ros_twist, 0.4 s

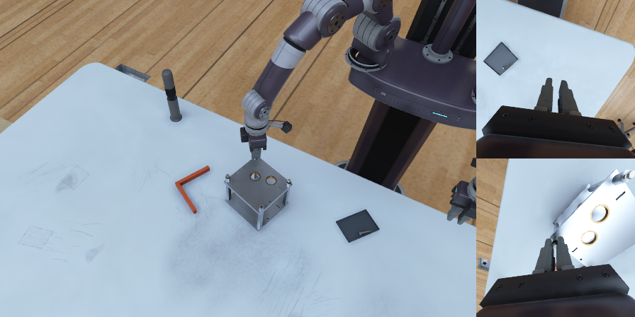R 434 -373 917, -3 0 -100, 80 59 -2, 11. L 382 211 953, 0 0 -100, -8 100 0, 16. Base. Camera 1066 -72 1863, -50 -29 -81, -49 87 0

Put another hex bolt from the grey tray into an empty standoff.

right_twist: {linear: {x: -0.002, y: 0.001, z: 0.002}, angular: {x: -0.02, y: 0.00, z: -2.04}}
right_gripper: {position: 0.000}
left_twist: {linear: {x: 0.000, y: 0.000, z: 0.000}, angular: {x: 0.00, y: 0.00, z: 0.00}}
left_gripper: {position: 0.016}
cmd_vel: {linear: {x: 0.000, y: 0.000}, angular: {z: 0.000}}
